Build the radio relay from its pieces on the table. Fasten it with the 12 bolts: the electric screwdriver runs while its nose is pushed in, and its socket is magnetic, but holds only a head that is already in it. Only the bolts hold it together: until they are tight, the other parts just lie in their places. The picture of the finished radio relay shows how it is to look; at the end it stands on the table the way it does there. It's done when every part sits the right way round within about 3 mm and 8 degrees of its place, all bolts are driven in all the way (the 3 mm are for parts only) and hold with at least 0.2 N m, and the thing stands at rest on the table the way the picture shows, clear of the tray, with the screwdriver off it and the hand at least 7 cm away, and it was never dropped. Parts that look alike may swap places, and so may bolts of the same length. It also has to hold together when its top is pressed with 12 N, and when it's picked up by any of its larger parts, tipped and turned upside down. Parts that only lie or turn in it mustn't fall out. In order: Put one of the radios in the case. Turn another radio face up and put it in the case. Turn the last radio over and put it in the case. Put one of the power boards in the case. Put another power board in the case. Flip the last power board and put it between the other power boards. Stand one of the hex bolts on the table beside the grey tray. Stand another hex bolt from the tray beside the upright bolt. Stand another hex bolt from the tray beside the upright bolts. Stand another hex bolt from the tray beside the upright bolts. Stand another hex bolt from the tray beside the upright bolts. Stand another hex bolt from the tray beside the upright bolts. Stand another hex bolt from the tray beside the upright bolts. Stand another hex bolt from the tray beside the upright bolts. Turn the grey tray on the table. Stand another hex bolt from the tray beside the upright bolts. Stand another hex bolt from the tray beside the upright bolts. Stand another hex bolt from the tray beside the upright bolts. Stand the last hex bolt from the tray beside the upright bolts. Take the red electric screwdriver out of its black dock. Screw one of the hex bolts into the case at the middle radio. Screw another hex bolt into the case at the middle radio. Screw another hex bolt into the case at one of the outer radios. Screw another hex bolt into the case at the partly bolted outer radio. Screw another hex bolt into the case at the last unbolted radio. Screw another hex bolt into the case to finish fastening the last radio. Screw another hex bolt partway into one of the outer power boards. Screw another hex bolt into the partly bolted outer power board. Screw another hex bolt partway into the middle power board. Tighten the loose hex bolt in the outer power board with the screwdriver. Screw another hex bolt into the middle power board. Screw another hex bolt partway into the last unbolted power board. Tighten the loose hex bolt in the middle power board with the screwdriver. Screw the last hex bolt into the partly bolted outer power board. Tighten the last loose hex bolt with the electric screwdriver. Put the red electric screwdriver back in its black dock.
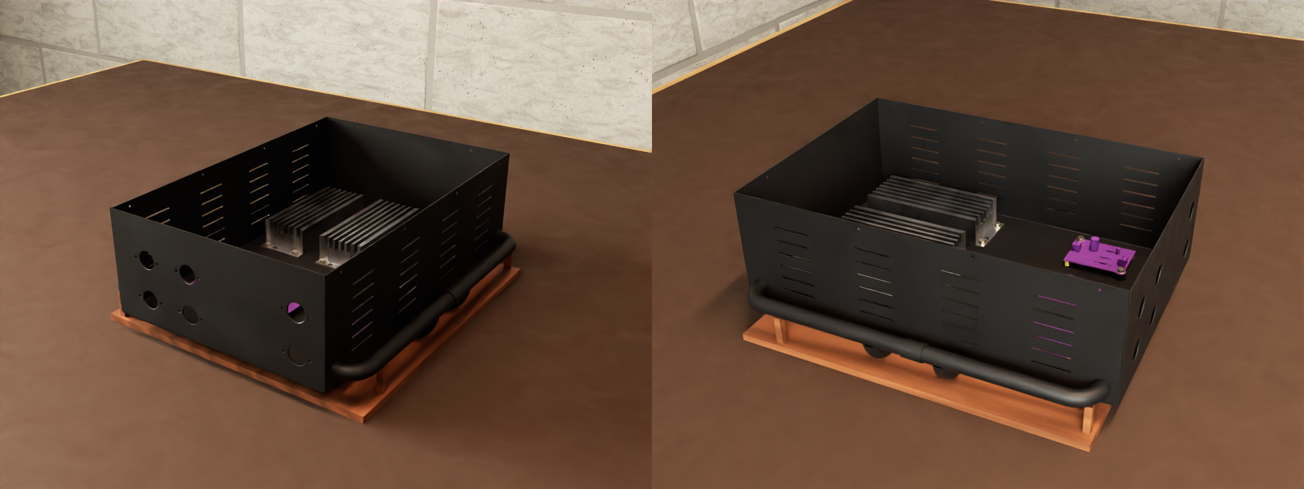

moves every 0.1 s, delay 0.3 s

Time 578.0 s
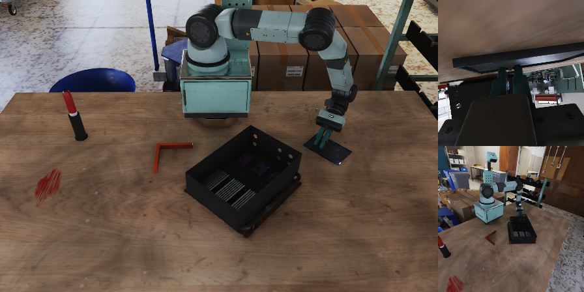C543 R594723487455557432584500445007e578621510

hold
R500500500500500500504
hold
hold
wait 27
R500499500
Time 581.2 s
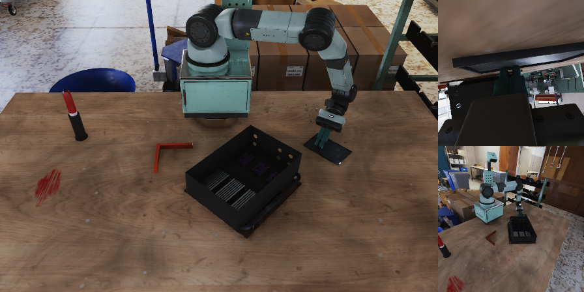C543 R594723487455557432584500445006e578621510

R501493501
R502486503501500499500
R503485507503501498500
R503487512505502496500
R504489517508503495500
